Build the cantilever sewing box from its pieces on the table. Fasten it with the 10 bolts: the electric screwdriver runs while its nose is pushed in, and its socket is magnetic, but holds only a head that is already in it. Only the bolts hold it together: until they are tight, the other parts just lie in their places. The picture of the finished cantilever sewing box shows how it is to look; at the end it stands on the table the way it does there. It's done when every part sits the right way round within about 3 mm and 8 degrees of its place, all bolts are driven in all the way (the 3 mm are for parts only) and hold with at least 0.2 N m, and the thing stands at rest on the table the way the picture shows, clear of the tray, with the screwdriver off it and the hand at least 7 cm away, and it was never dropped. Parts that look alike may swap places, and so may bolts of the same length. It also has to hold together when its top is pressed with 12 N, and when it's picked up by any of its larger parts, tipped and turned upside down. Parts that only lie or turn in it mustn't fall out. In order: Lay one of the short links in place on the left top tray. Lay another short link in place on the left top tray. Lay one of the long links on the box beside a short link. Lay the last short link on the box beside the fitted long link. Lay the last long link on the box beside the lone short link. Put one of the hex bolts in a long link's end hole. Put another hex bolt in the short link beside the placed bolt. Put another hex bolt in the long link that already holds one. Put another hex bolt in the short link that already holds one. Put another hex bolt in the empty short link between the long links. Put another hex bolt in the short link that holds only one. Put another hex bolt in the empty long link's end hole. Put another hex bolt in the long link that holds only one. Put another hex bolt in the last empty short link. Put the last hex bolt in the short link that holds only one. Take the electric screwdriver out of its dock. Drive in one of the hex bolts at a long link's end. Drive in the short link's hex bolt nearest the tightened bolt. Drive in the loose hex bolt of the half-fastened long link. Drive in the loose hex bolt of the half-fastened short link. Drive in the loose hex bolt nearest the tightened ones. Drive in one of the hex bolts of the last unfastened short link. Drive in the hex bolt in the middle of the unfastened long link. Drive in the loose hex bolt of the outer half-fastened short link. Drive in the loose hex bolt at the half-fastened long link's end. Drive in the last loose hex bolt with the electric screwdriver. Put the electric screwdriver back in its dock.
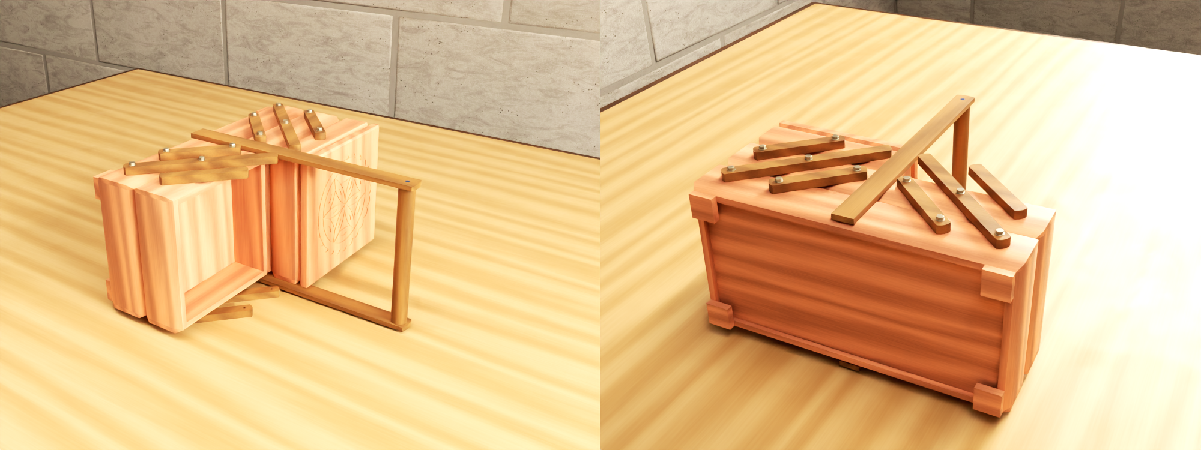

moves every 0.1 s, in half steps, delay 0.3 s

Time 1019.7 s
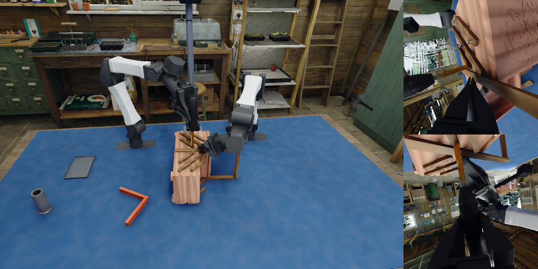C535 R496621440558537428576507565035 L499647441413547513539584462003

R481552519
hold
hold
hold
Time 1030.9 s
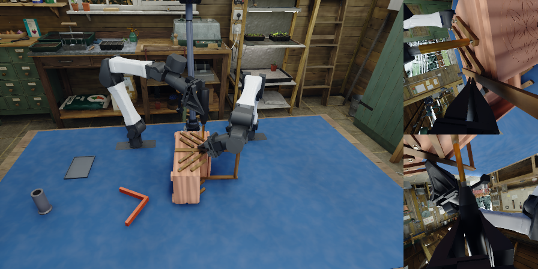C535 R508620453579537451550507586035 L499647441413547513539584462003

hold
hold
hold
hold
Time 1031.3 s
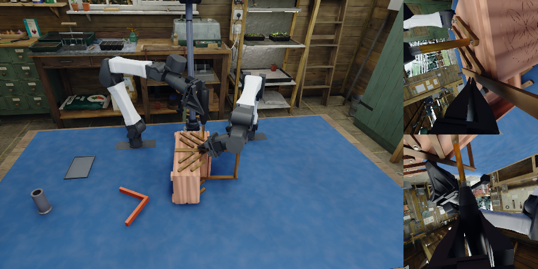C535 R508620453579537451551507586035 L499647441413547513539584462003

hold
hold
hold
hold
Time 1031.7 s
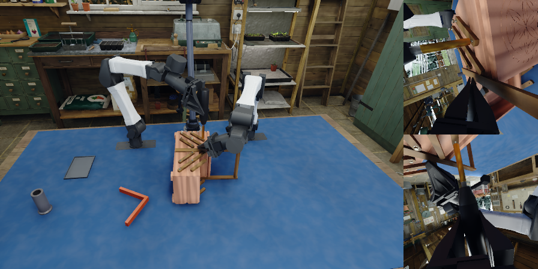C535 R508621453579537451551507586035 L499647441413547513539584462003

hold
hold
hold
hold
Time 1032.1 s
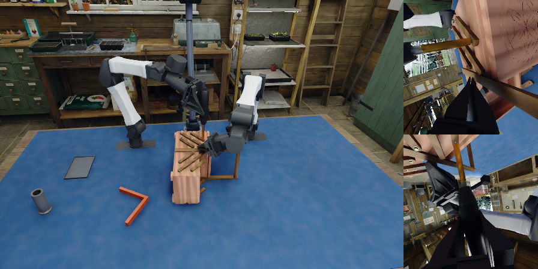C535 R508621453579537451551507586035 L499647441413547513539584462003

hold
hold
hold
hold
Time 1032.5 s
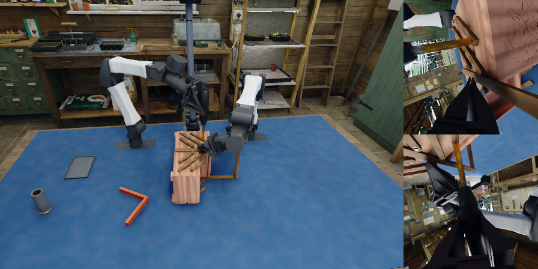C535 R508621453579537451551507586035 L499647441413547513539584462003

hold
hold
hold
hold
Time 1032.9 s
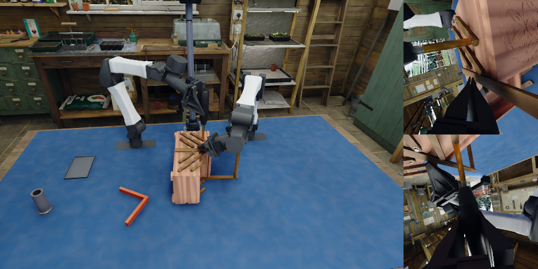C535 R508621453579537451551507586035 L499647441413547513539584462003

hold
hold
hold
hold
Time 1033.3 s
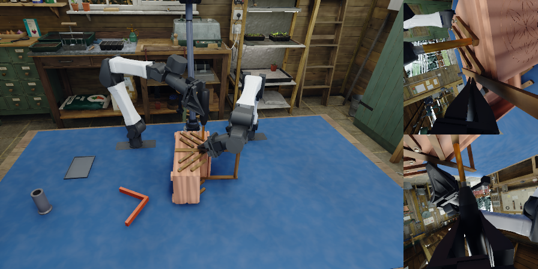C535 R508621453579537451551507586035 L499647441413547513539584462003

hold
hold
hold
hold
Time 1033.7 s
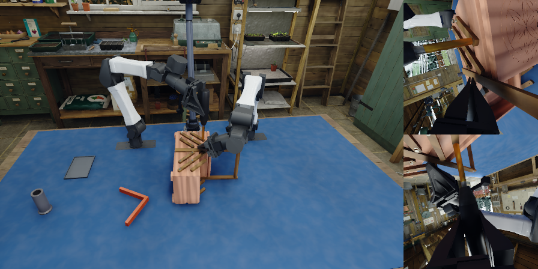C535 R508621453579537451551507586035 L499647441413547513539584462003

hold
hold
hold
hold
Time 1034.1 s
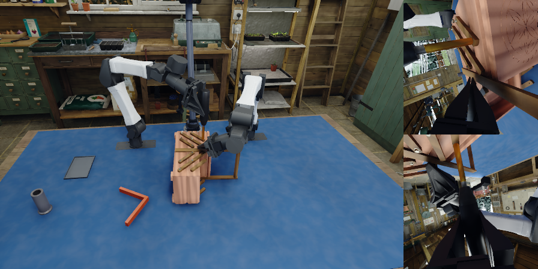C535 R508621453579537451551507586035 L499647441413547513539584462003

hold
hold
hold
hold
